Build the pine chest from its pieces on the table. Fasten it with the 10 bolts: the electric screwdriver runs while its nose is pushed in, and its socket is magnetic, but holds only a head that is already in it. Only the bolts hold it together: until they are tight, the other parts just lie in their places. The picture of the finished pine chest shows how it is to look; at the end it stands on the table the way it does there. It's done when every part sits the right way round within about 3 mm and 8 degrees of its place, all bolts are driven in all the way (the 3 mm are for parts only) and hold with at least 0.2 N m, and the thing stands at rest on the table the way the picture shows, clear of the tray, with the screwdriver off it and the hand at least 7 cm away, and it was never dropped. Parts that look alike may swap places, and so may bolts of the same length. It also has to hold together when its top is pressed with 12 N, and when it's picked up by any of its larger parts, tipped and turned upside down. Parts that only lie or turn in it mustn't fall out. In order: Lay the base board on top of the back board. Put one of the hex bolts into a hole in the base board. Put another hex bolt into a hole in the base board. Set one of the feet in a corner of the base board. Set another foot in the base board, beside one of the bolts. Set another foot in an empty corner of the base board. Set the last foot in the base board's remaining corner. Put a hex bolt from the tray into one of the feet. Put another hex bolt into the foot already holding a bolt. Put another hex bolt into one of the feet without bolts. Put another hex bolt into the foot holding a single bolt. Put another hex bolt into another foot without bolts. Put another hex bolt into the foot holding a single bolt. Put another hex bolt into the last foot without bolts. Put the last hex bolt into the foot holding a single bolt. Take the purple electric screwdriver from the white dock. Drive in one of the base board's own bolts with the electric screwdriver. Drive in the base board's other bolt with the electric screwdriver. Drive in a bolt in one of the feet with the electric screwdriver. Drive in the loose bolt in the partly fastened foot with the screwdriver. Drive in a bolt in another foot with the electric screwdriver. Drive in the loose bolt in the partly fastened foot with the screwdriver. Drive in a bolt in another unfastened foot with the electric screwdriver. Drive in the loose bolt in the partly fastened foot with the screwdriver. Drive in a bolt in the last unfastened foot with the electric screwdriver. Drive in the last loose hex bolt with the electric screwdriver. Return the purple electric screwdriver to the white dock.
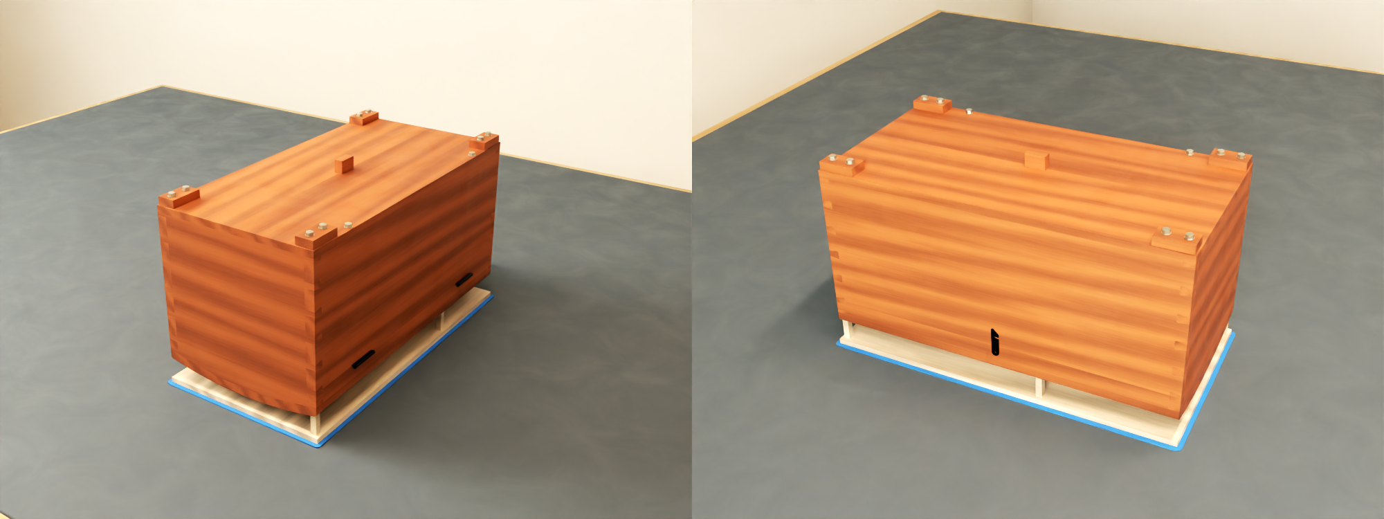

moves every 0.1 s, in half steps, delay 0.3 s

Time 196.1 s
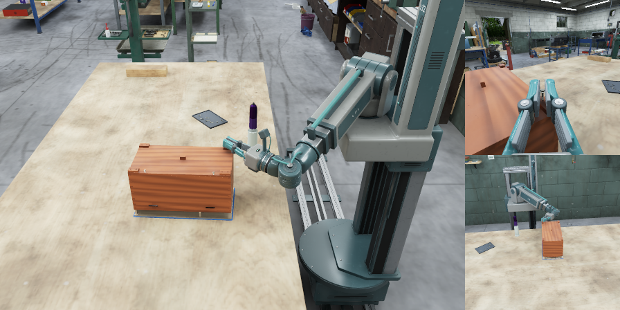C533 R495678538421490561561496579007e557677522

hold
hold
hold
hold
hold
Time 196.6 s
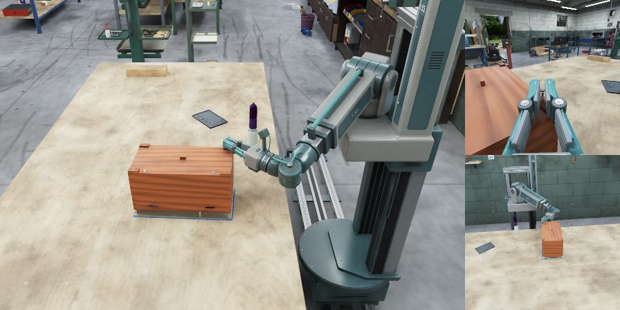C533 R495678538421491561561494579007e557677522

R502502499498500499500
hold
R502502499495500497500
hold
hold
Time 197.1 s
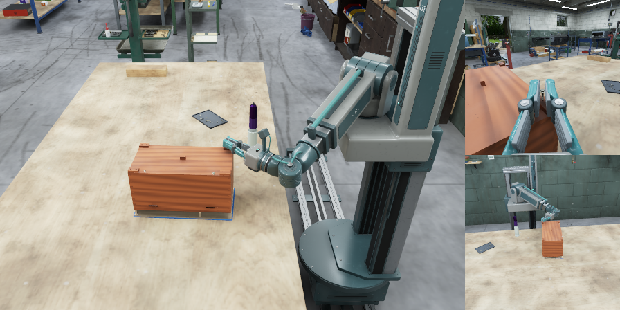C533 R495678538421491561561495579007e557677522

hold
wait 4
R500504500
R500508500
R500510500
hold
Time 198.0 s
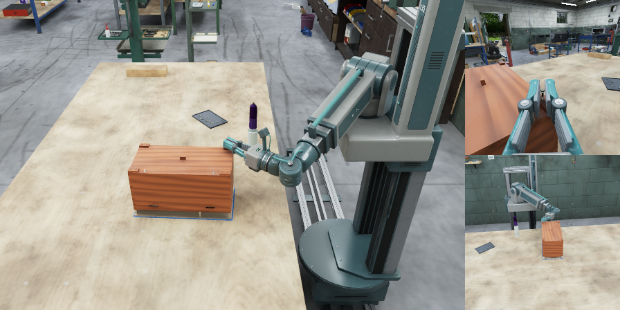C533 R495678538421493561561496579007e557676522

hold
hold
hold
hold
hold
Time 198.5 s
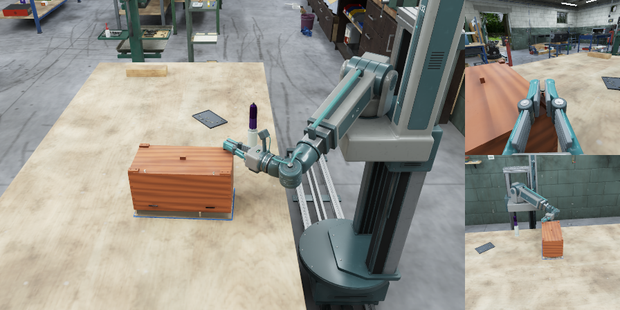C533 R495679538421493561561495579007e557677522

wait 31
R500500500500500500505
hold
hold
hold
hold
R500498500
R500492500
R500484500498500501500
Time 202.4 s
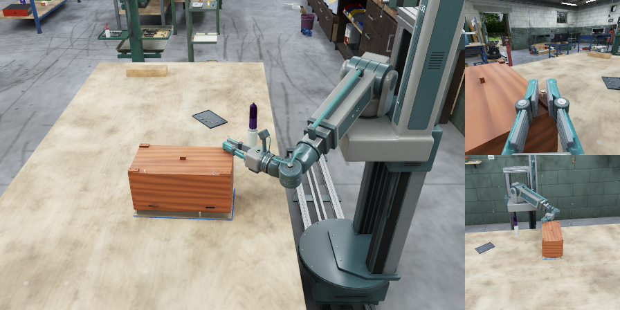C533 R495679538421493561561495579012e557677522

R500478506494502502500
R499474517486506502500
R497474534474510505500
R495478555457516508500
R491484573445522511500
